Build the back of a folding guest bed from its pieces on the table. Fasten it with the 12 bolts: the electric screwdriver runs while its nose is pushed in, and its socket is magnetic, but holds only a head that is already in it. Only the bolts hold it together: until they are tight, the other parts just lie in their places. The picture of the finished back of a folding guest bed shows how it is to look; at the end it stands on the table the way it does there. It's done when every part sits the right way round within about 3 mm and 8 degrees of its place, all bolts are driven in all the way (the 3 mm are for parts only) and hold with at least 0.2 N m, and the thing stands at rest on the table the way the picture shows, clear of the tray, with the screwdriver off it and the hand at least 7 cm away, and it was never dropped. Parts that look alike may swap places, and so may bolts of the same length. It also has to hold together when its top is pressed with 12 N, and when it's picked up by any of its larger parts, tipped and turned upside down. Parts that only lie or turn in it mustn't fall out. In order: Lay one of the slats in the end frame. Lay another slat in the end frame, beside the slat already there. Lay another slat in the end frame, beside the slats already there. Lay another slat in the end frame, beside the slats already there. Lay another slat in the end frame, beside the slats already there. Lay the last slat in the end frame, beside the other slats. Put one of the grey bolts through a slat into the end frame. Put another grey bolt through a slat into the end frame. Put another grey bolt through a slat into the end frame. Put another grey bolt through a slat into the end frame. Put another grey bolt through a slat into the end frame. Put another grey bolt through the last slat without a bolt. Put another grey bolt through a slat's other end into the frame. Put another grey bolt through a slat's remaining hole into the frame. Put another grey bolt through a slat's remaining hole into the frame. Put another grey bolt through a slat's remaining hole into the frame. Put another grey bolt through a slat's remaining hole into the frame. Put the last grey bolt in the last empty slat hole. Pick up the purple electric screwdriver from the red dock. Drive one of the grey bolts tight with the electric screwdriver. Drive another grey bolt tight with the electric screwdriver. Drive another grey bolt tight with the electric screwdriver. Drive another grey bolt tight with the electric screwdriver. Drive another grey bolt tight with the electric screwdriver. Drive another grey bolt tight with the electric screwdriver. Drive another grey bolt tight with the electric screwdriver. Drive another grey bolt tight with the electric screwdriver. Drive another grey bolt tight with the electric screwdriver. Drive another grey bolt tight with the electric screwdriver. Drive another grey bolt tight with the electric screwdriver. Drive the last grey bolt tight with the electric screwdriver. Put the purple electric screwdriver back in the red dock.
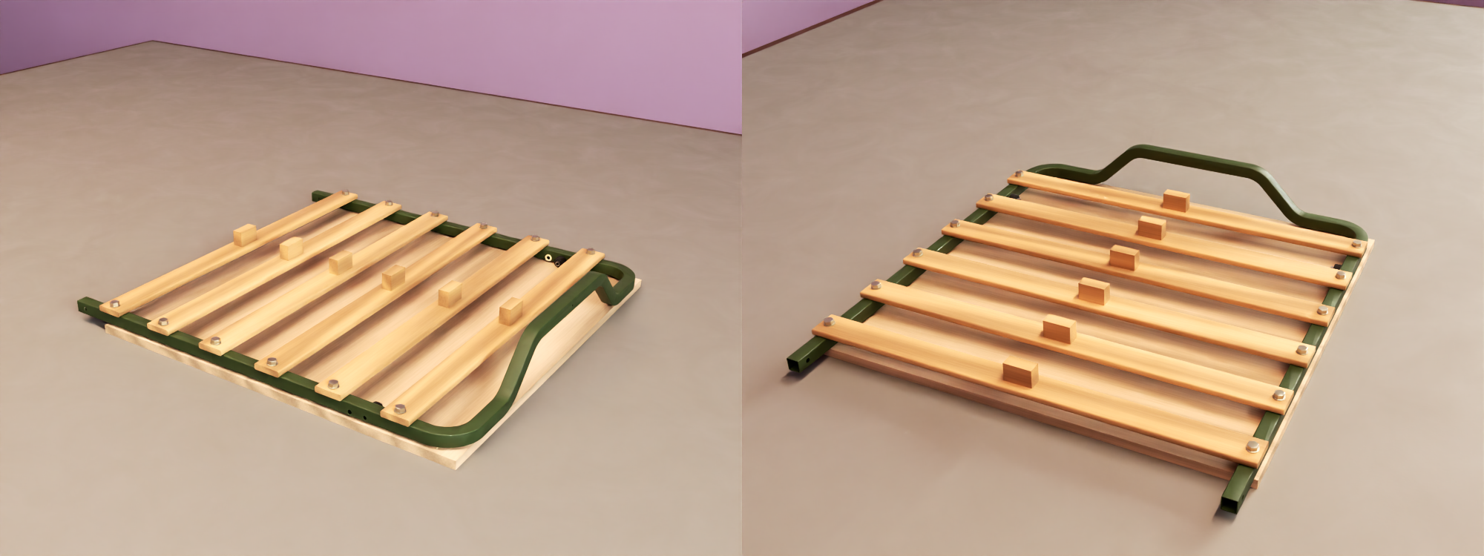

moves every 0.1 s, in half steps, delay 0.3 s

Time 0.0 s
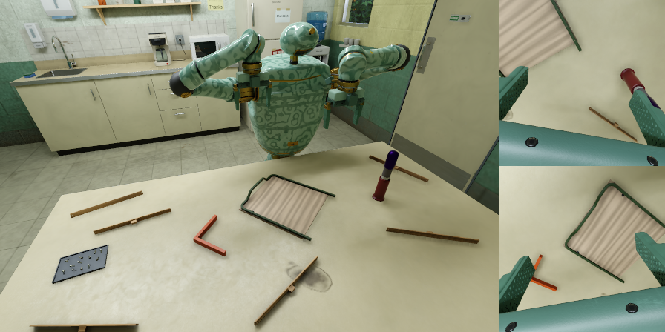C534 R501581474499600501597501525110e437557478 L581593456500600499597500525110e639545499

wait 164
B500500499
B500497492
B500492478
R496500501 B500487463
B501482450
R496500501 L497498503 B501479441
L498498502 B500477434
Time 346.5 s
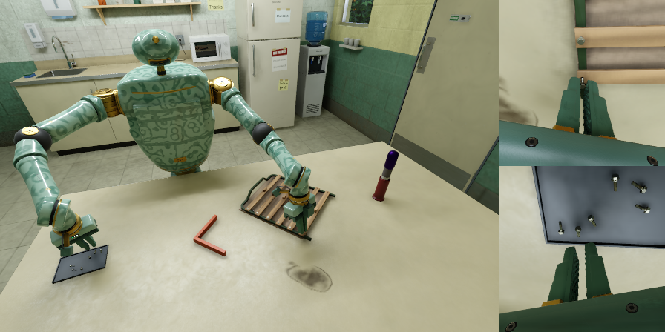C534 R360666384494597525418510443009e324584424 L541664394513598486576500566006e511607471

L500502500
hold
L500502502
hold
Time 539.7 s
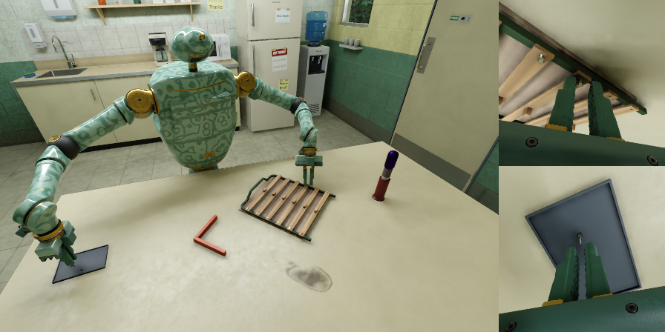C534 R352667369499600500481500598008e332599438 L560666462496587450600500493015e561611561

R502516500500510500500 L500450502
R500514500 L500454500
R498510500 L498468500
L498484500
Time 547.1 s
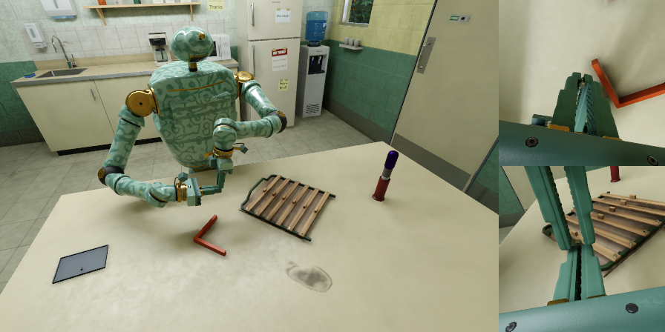C534 R469643430592518535536501407002e356637448 L468640430482598494534500406012e525601486

hold
hold
hold
L500500500500500500505
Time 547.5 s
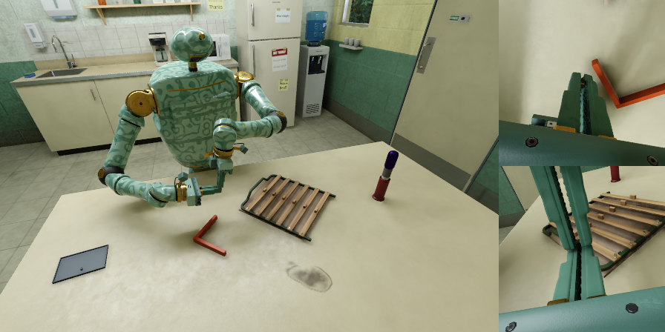C534 R469643430592518535536501407002e356637448 L468639430482598494534500406006e525601486

hold
hold
hold
L500498502
hold
hold
hold
R498500500500500500507
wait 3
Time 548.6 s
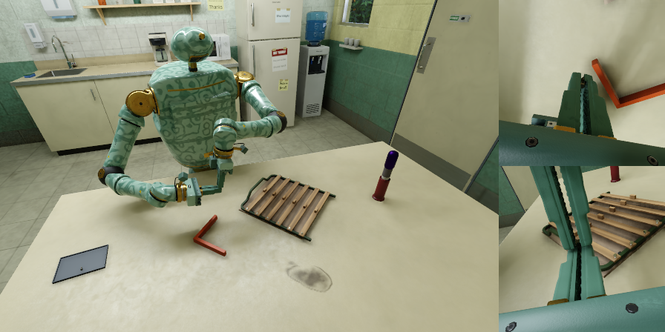C534 R469643430592518535536501407009e356637448 L468639430482598494534500406006e525601486

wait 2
R498498500
R489500498
R476504493
R457506483499500504500
R438508473501500512500 L502500502500498500500
R426510464504500526500 L513502505500494500500
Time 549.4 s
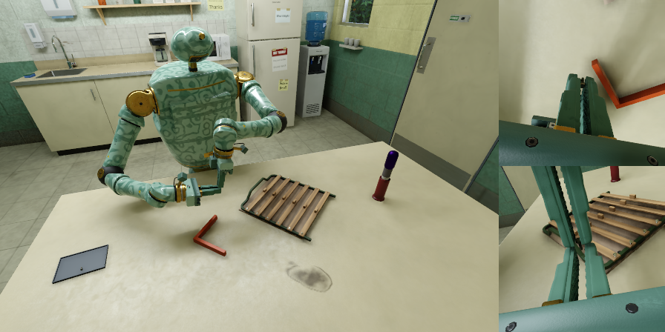C534 R467643429592518535536501407009e354636449 L469639430482598494534500406006e525601486

R418512455504502536500e451444476 L531504509500486500500
R410514449503504540500 L555508516500476500500
R406516448503506542500 L574510520500470500500
R406514446506510544500 L585508524500468500500
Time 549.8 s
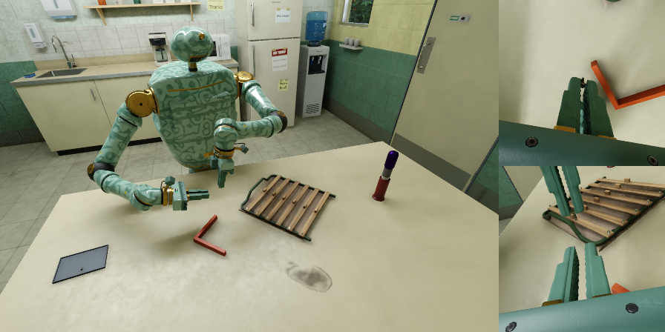C534 R453646422589530535534508406009e344627446 L471640430482598493537500407006e528602488

R406512446506514546500 L588508525500466500500e557508551
R404512446504518546500 L590512525502464500500
R401514445504522544500 L589516523502464500500
R401514443504524544500 L585516522500466500500
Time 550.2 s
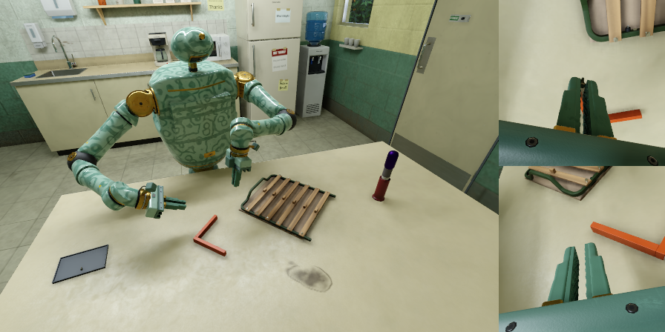C534 R432649411577555531524521405009e335612442 L488642434484598488558499418006e541603498

R403514442504528544500 L583516520500466500500
R403514444503530542500 L583514520500466500500
R402512447501534541500 L585510522500464500500
R401512445501538541500 L585512524500464500500e526504551
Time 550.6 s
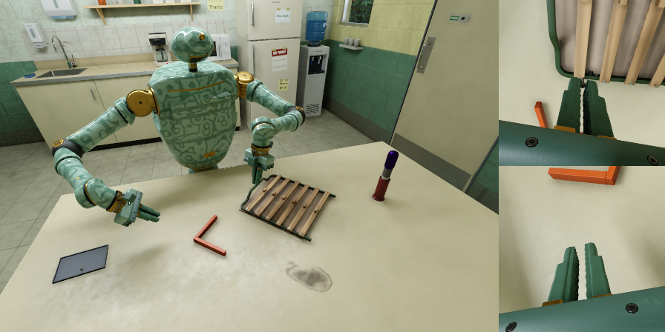C534 R411652398559577522499528404009e330601440 L507645439488598485578500437006e551604510

R400512441501540541500 L588514525500466500500
R400510441501542539500 L590514525502466498500
R399510445500544537500 L588512525502466498500
R402508447498546537500 L584508526500464500500
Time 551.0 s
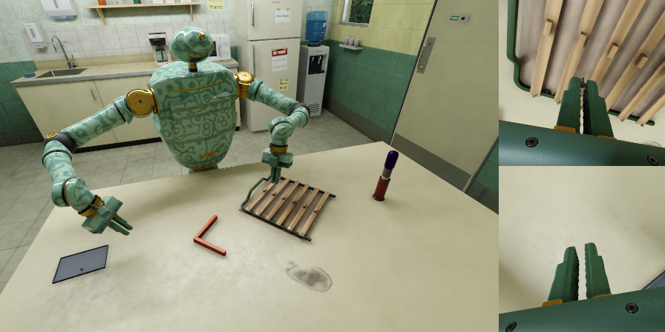C534 R389655386538592511465525410009e329596440 L526648444492598482592501460006e558605522

R409510451497546533500 L584508526500464500500
R425516460498540527500 L584510526500466500500
R446524469499530521500 L583510524500466500500
R469534482499516513500 L581512523500468498500
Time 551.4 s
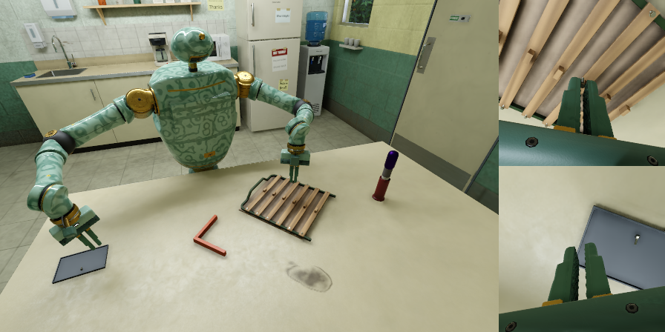C534 R367657374514599503432512428009e331595438 L545651449497598481599500487006e562603531

R490540494497506507500 L570518519500472498500
R498530500 L548528512500480500500
R500516500 L528534506500490500500
L513526501500496498500
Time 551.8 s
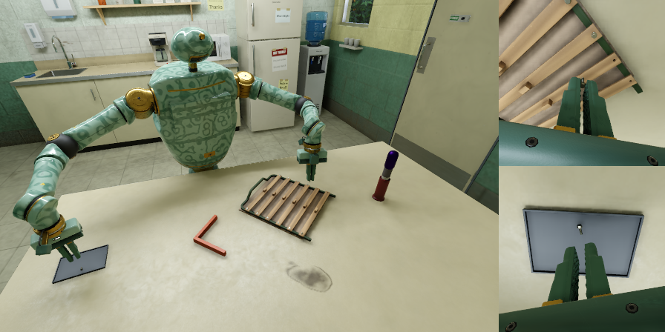C534 R357663368502600501419502442009e334598436 L563654454502598481599500511006e563603537

L502516502
L498508500
hold
hold
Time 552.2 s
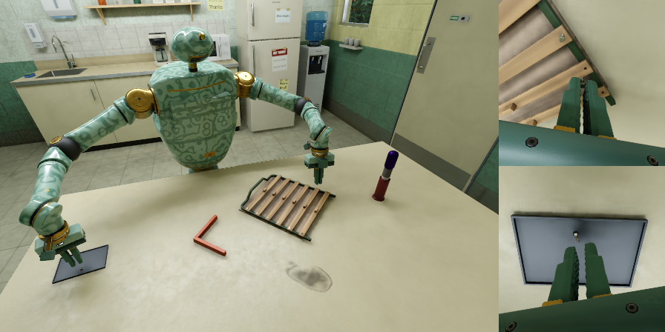C534 R357667368501600500419501442009e334599436 L569660455504598481598500519006e563605538

hold
hold
hold
L500498502
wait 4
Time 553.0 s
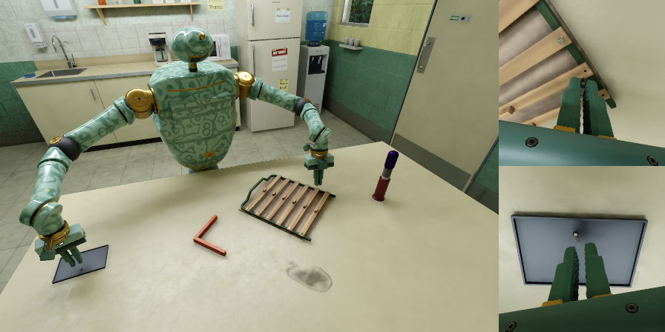C534 R357667368501600500419501442009e334599436 L569661455504598481598500519006e563605538

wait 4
L500500500
L502508502
L505516503
L503516503
L500510502
L500504500
hold
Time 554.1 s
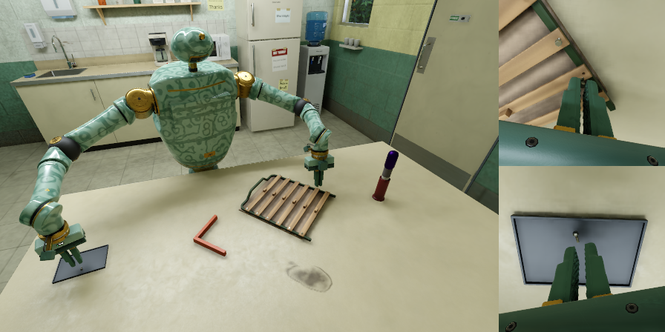C534 R357667368501600500419501442009e334599436 L570663455504598481598500519006e562606538

hold
hold
hold
L500500502
hold
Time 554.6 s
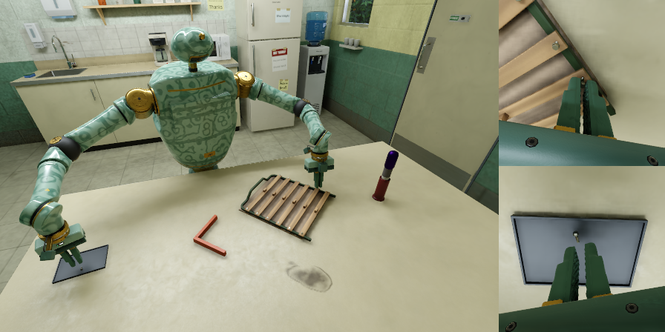C534 R357667368501600500419501442009e334599436 L570664455504598481598500519006e562606538

L498502502
hold
hold
L500502500
hold
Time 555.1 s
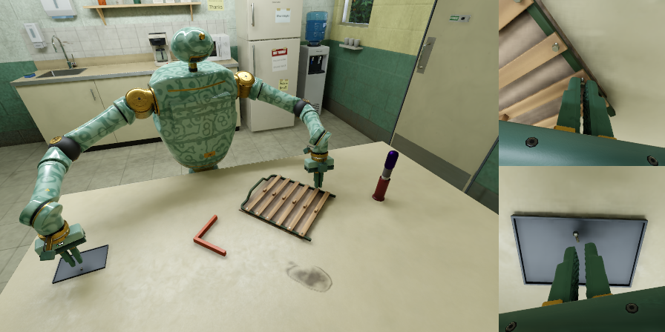C534 R357667368501600500419501442009e334599436 L569665456504598481598500519006e562607538

L500502500
hold
L500502502
hold
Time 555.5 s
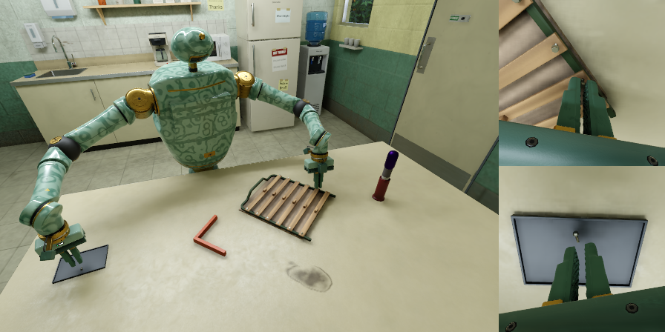C534 R357667368501600500419501442009e334599436 L570665456504598481598500519006e562607538

L498502502
hold
L498502502
hold
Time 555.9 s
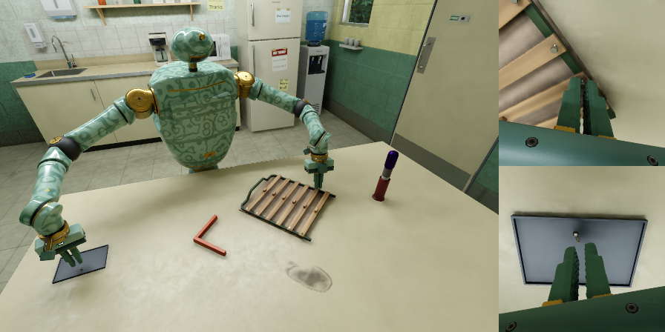C534 R357667368501600500419501442009e334599436 L570666456504598481598500519006e562607538

hold
hold
hold
L498502502
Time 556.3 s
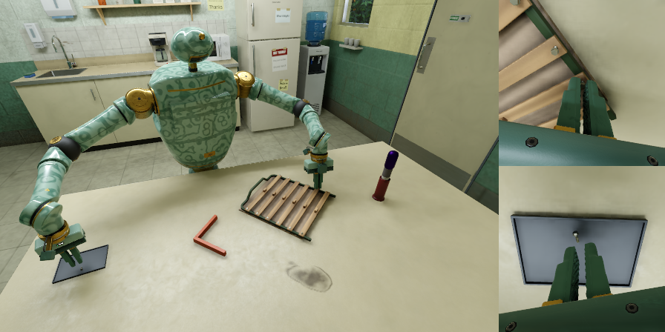C534 R357667368501600500419501442009e334599436 L569666456504598481598500519006e562607538

hold
hold
L498500500
hold
L500502500
hold
L502500500
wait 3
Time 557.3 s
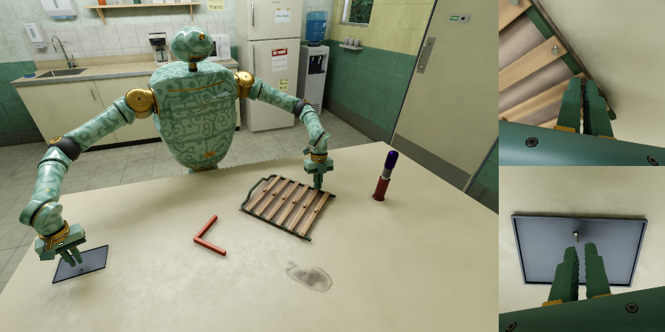C534 R357667368501600500419501442009e334599436 L569666456504598481598500519006e562607538

hold
hold
hold
Le492520502
